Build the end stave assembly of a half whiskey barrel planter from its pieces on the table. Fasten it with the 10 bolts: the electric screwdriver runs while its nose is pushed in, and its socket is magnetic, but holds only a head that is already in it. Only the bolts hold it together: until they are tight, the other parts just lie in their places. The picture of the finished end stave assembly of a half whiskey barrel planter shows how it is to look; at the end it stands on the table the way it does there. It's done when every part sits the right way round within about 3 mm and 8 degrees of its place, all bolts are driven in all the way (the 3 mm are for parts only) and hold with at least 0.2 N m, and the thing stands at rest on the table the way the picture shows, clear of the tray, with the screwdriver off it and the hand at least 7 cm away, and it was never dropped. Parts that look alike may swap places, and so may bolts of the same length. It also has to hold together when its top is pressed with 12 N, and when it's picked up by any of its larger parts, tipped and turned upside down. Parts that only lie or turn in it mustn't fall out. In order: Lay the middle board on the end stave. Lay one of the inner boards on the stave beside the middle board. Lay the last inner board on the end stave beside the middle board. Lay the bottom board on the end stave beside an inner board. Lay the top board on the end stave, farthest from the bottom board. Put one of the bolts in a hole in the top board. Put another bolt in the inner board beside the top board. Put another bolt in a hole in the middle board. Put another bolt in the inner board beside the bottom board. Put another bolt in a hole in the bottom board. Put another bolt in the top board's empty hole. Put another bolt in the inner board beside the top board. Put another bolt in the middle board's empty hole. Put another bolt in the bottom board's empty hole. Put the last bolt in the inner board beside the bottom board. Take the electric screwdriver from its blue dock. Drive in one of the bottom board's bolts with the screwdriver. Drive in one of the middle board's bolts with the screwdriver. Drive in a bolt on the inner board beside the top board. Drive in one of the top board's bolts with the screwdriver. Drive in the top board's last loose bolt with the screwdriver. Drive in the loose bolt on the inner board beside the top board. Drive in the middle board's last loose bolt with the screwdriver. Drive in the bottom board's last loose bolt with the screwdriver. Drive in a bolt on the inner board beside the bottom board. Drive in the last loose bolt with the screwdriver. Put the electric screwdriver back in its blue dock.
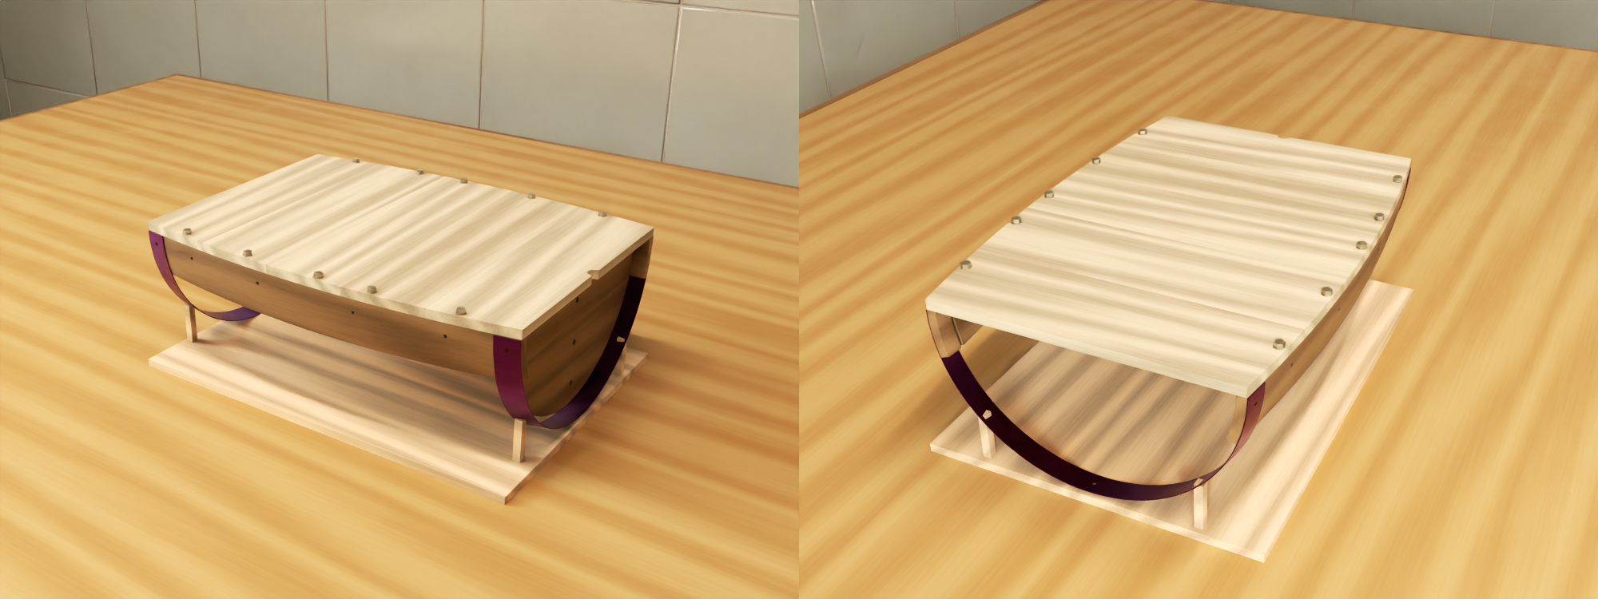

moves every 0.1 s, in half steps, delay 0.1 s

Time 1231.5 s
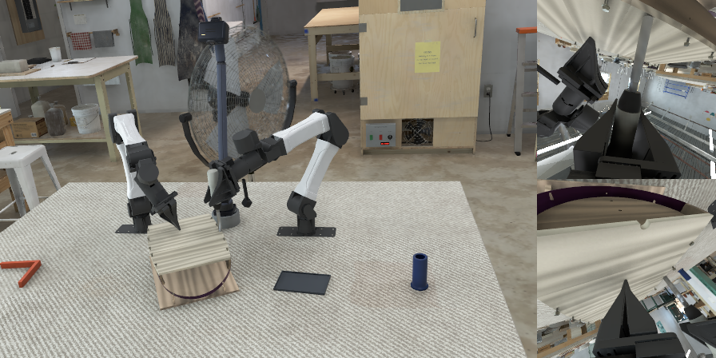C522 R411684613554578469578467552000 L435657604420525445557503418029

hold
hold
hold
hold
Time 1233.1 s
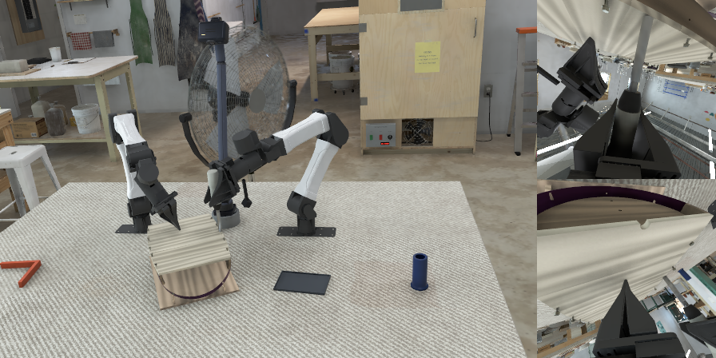C522 R411684613554578469578467552000 L435658604420525445557503418029

hold
hold
hold
hold
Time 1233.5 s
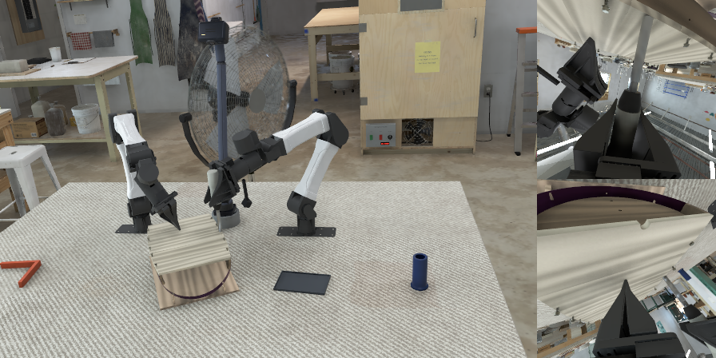C522 R411684613554578469578467552000 L435658604420525445557503418029

hold
hold
hold
hold
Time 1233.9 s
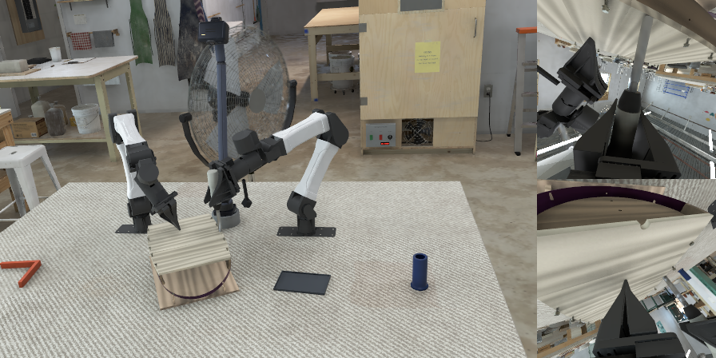C522 R411684613554578469578467552000 L435658604420525445557503418029

hold
hold
hold
hold
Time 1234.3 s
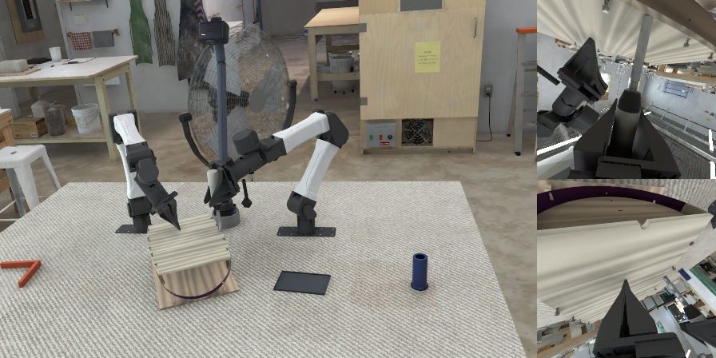C522 R411684613554578469578467552000 L435658604420525445557503418029

hold
hold
hold
hold
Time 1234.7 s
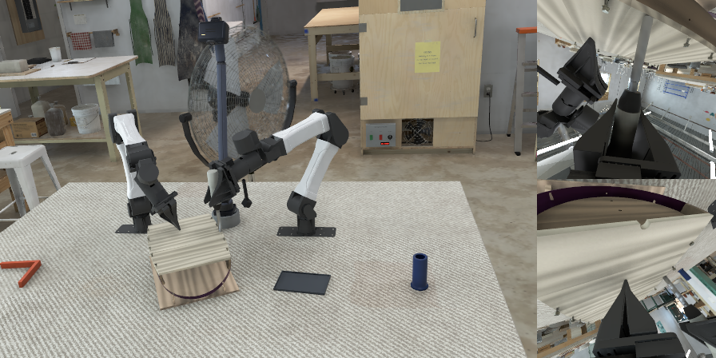C522 R411684613554578469578467552000 L435658604420525445557503418029

hold
hold
hold
hold
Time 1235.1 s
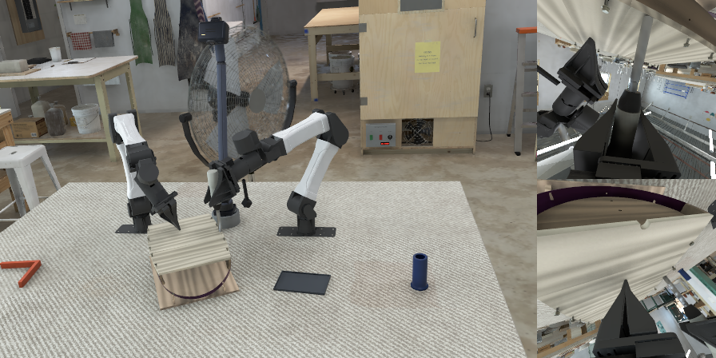C522 R411684613554578469578467552000 L435658604420525445557503418029

hold
hold
hold
hold
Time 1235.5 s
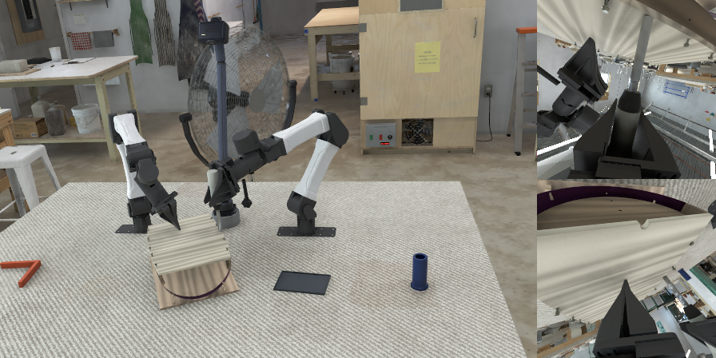C522 R411684613554578469578467552000 L435658604420525445557503418029

hold
hold
hold
hold
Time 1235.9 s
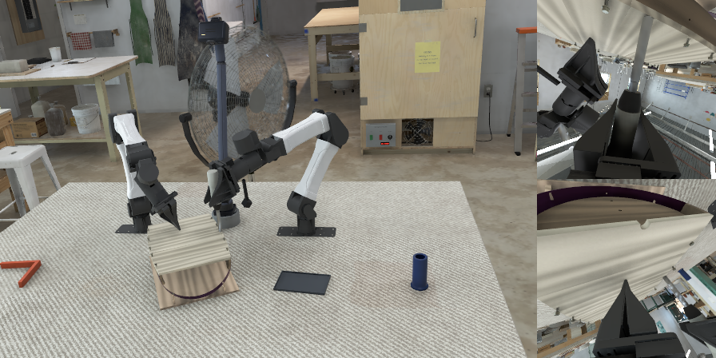C522 R411684613554578469578467552000 L435658604420525445557503418029

hold
hold
L540618519525498457500
L522568506513498475500
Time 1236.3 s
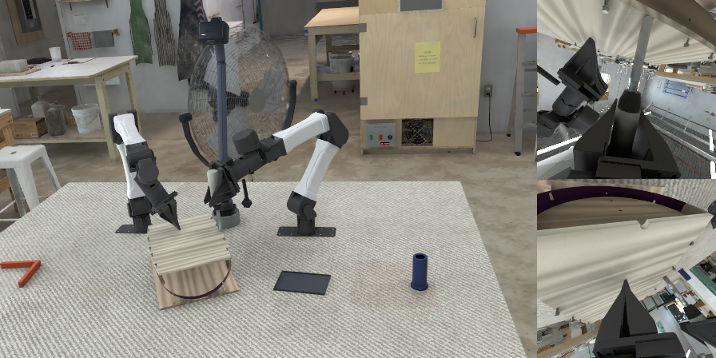C522 R411684613554578469578467552000 L435657604420525445557503418029

L506508494501496493500
L495446491489496513500
L488398486479496528500
L488368486474498537500
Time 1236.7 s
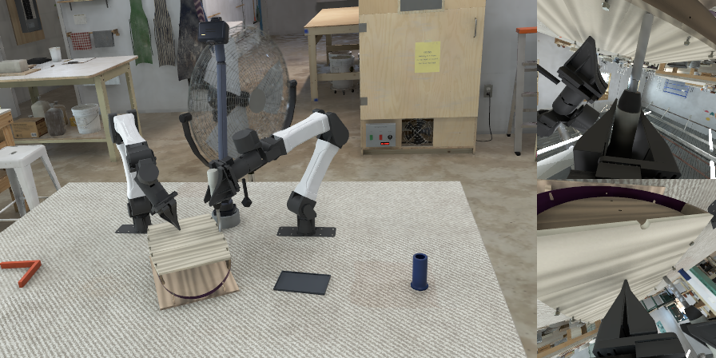C522 R411684613554578469578467552000 L435656604420523444558502418029

L486348487471498543500
L485340490
hold
L493386492480500531500
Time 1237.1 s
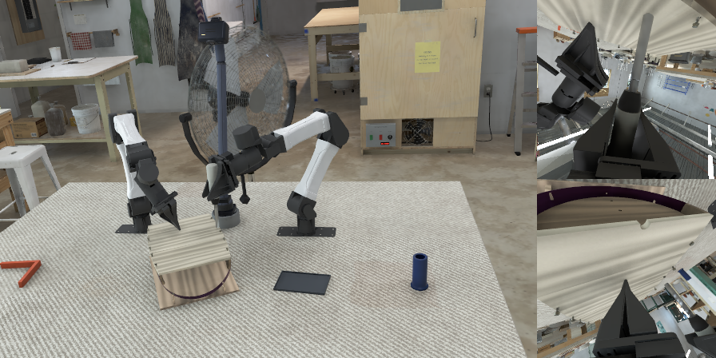C522 R411684613554578469578467552000 L434647602419515443558503419029

L498430496489500517500
L502458499495500507500
L503468494496498502500
L502470483496496505500
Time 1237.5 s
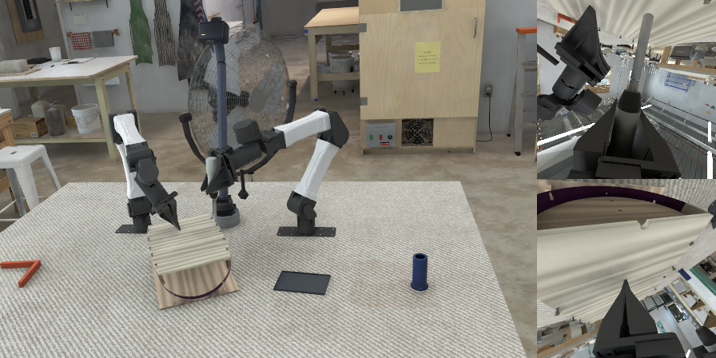C522 R411684613554578469578467552000 L435647603420519443558502419029

L502466467493492508500
L510456447491484512500
L516448432489480513500
L518442429489480513500
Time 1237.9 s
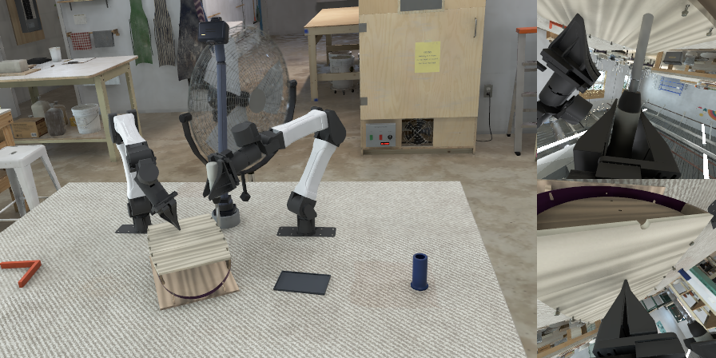C522 R411684613554578469578467552000 L438649596425523438564502423029

L518446436487482514500
L512456450489486513500
L505462468
L500460479485496515500
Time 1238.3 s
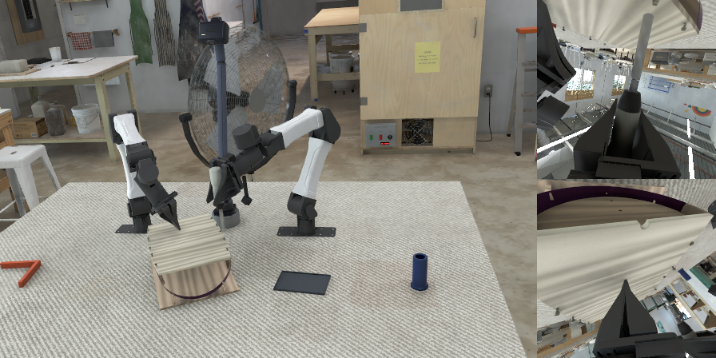C522 R411684613554578469578467552000 L441651588431525432570502429029

L498456488
hold
hold
hold
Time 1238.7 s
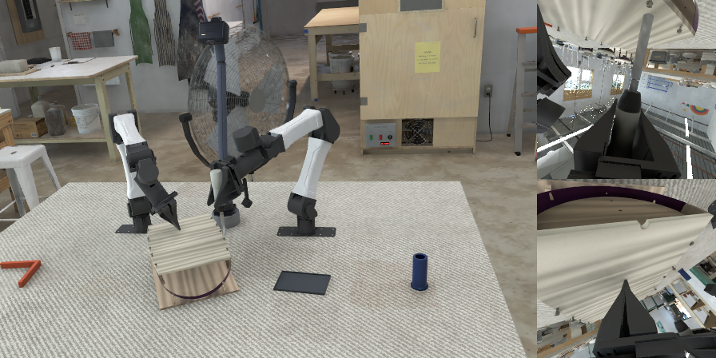C522 R411684613554578469578467552000 L441651588431523431571501429029

hold
hold
hold
hold
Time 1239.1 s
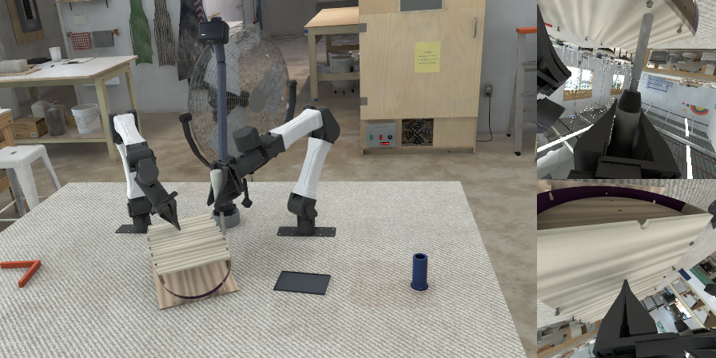C522 R411684613554578469578467552000 L441651588431523431571501429029

hold
hold
hold
hold
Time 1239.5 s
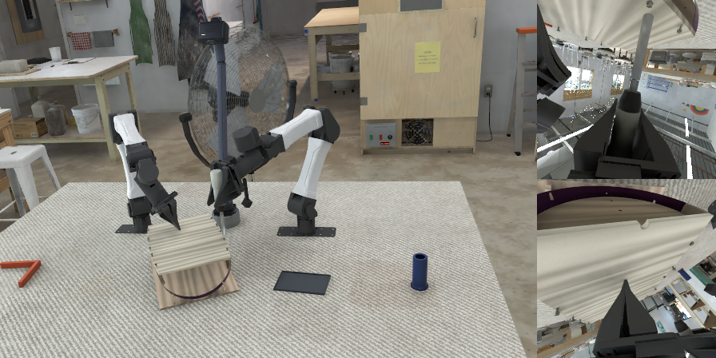C522 R411684613554578469578467552000 L441651588431523431571501429029

hold
hold
hold
hold
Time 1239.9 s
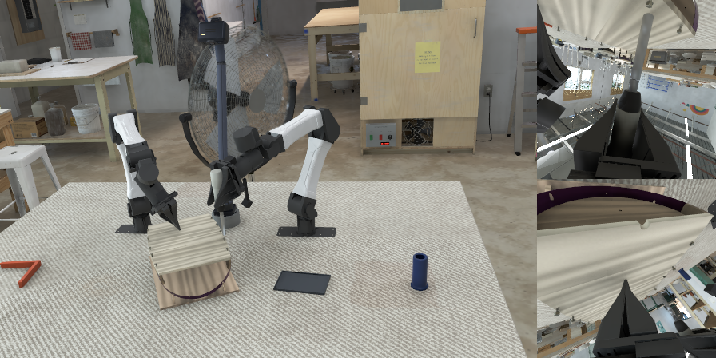C522 R411684613554578469578467552000 L441651588431523431571501429029

hold
hold
hold
hold
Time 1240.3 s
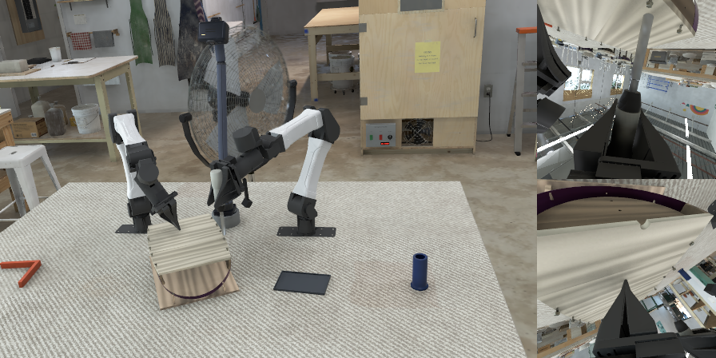C522 R411684613554578469578467552000 L441651588431523431571501429029

hold
hold
hold
hold
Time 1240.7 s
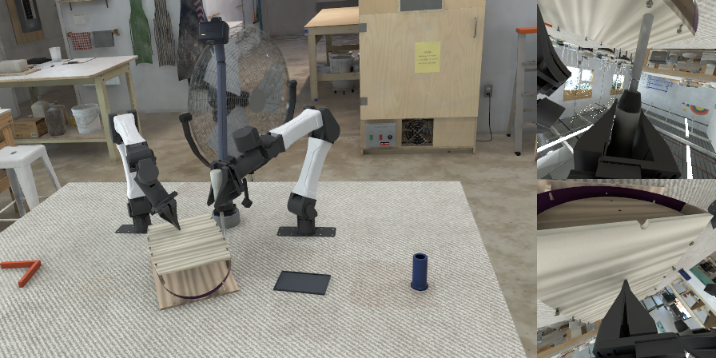C522 R411684613554578469578467552000 L441651588431524431571501429029

hold
hold
hold
hold
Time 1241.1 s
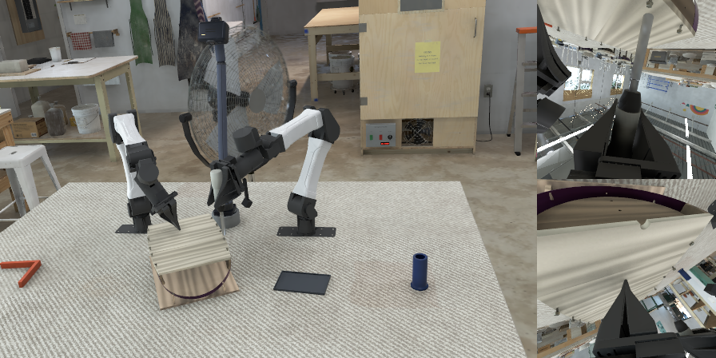C522 R411684613554578469578467552000 L441651588431524431571501429029

hold
hold
hold
hold
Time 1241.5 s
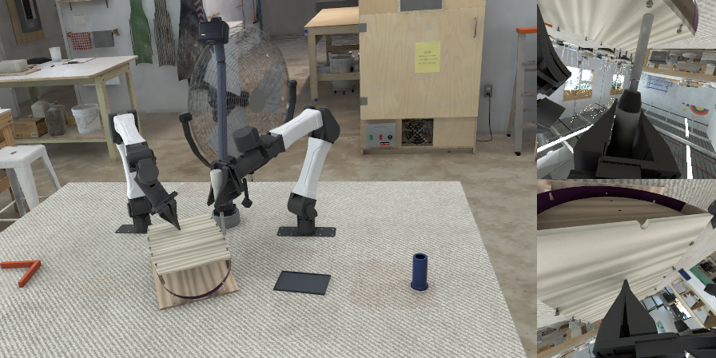C522 R411684613554578469578467552000 L441651588431524431571501429029

hold
hold
hold
hold
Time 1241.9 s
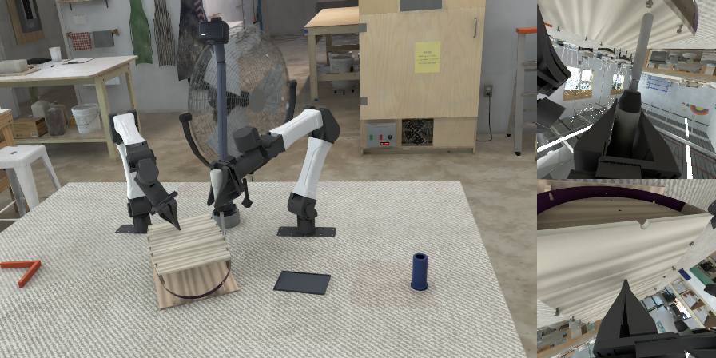C522 R411684613554578469578467552000 L441651588431524431571501429029

hold
hold
hold
hold
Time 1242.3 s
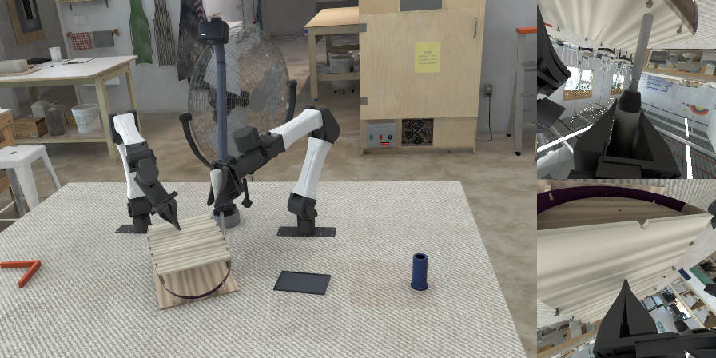C522 R411684613554578469578467552000 L441652588431524431571501429029

hold
hold
hold
hold
